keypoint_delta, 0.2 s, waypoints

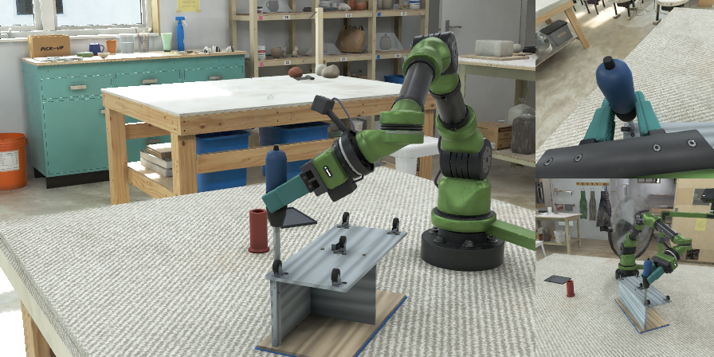R 10 295 1122, -80 53 28, 33 0 94, 32. Camera 540, 0 23 97, 100 2 0

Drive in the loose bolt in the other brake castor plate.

R500505500511500530489500470
